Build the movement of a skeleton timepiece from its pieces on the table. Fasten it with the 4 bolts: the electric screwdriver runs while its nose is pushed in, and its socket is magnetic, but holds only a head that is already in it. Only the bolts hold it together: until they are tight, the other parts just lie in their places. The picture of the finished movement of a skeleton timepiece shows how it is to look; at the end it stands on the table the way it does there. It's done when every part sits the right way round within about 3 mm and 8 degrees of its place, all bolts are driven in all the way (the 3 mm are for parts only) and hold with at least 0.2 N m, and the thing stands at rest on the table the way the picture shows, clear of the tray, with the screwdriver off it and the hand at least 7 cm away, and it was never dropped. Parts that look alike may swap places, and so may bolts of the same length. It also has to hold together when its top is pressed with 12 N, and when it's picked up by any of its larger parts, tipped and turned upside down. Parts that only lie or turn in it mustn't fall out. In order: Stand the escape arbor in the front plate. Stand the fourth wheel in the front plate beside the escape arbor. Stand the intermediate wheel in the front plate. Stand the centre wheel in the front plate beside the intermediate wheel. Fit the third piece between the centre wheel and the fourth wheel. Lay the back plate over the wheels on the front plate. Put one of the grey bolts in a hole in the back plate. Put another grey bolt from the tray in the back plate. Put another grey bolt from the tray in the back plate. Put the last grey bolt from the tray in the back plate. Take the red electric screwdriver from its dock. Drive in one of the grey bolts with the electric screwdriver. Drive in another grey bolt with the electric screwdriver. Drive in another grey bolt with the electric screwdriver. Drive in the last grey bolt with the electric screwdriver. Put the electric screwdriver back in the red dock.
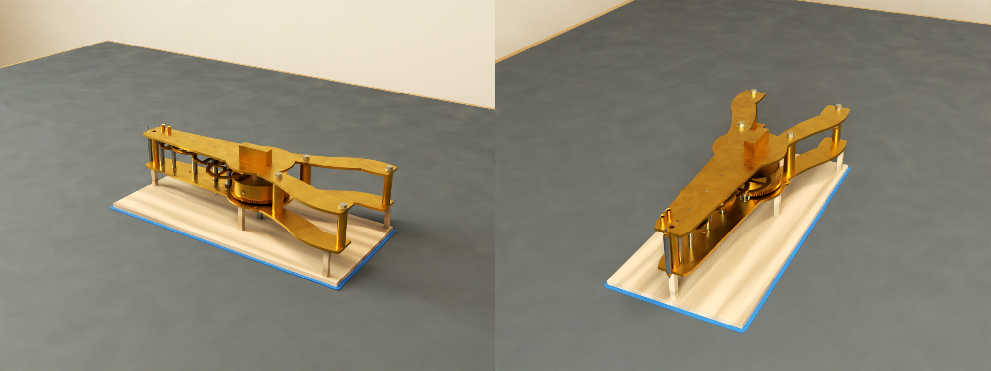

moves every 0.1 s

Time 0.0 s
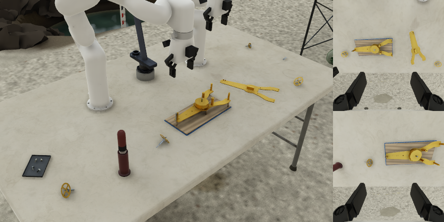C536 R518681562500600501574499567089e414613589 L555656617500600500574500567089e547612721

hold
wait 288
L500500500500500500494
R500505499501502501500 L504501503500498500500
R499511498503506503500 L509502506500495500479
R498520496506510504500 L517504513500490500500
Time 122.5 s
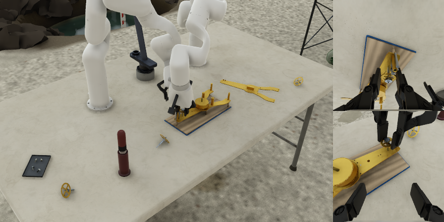C536 R515738593515568429402500479089e444615605 L521733566509598519410500543033e543642652

L500502500
L500502500
L500502500
L500502500
hold
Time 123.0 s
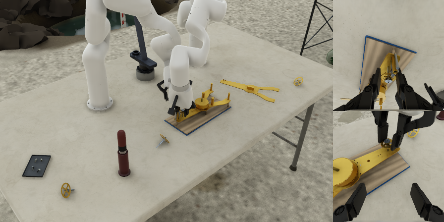C536 R515738593515568429402500479089e444615605 L520734566509598519410500543033e543642652

hold
L500502500
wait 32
L500501500
L500501500501501499500
hold
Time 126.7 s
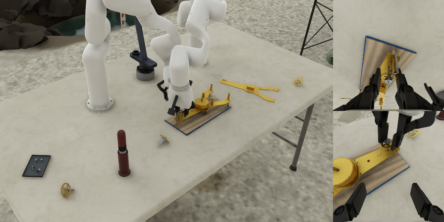C536 R515738593515568429402500479089e444615605 L520734566509598519410500543033e542643652

hold
hold
L500501500500500499500
hold
hold
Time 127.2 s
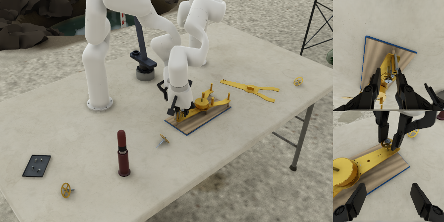C536 R515738593515568429402500479089e444615605 L520734566510597520410501544033e542643652

L500501499501500499500
hold
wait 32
L500501500
hold
L499501500499500500500
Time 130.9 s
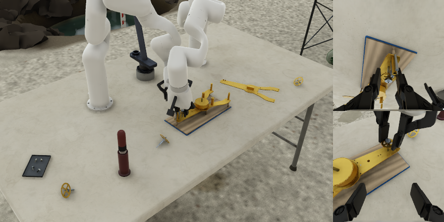C536 R515738593515568429402500479089e444615605 L520734565511597521410501544033e541644651

hold
L499501499499500500500
hold
L500501500
hold
hold
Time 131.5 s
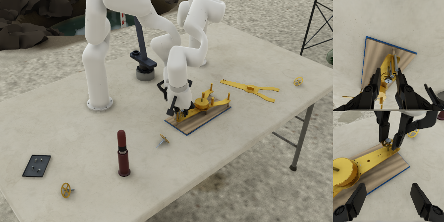C536 R515738593515568429402500479089e444615605 L520734565511597519410502544033e541644651

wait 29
L500501500499499500514
L500501500499499500508
L500501500500500500500
hold
hold
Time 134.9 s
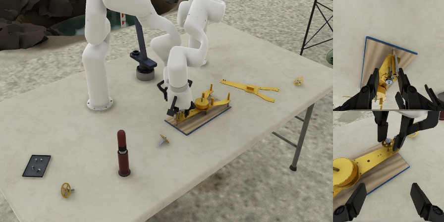C536 R515738593515568429402500479089e444615605 L520734565511597519410502543041e541643651

hold
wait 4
L500498500
L500494501
L500489501
L500484500
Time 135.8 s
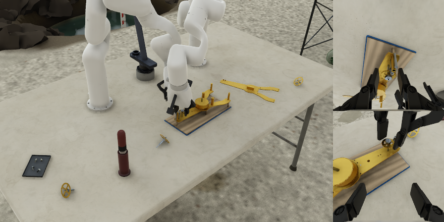C536 R515738593515568429402500479089e444615605 L520732565511598519410502543041e541642652

L501482500
L500482500
L500485500
L500489500
L500493500
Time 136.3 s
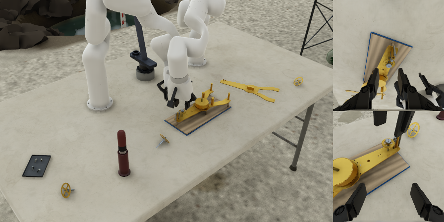C536 R515738593515568429402500479089e444615605 L520724565511598519410502543041e541640654

hold
hold
hold
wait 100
L501500501
R497496501502500500500 L507499502500501500500
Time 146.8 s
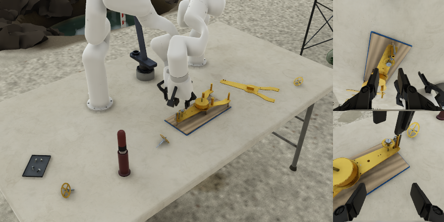C536 R515738593515568429402500479089e444615605 L520723566511597519410502543041e541640654

R494490501505500501500 L514498503500502500503
R490482502510500502500 L526497506501503500500
R485475503514500503500 L536496510501505500506
R481468504517501504500e435495501 L545495512501506500500
R478462504519501504500 L549494513501507500503
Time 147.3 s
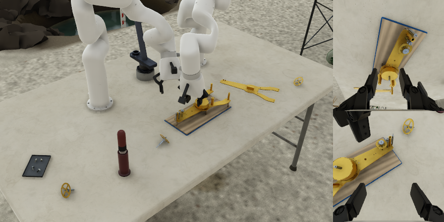C536 R508727595512581443402500479089e421611606 L536721570513597519414502550047e547634659

R477459505521500504500 L549495514502506500500
R477459505521500504500 L548495514502506500503
R478460504521501505500 L547495514501507500500
R477461504521501505500e461515483 L549495514501507500500
R479463504519500505500 L551496514501507499503
